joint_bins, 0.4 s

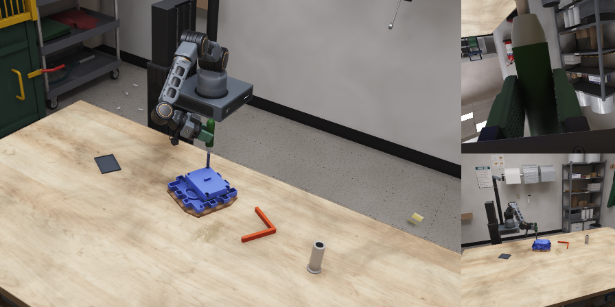R joints 76 52 72 59 90 52, 340 -464 971, 77 47 -42, -52 85 0, 30. Torso joints 480. Base. Camera 1179 -1848 1964, -39 74 -55, 85 51 8

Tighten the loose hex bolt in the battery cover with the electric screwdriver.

131 120 125 131 129 139 1 128 128 128 128
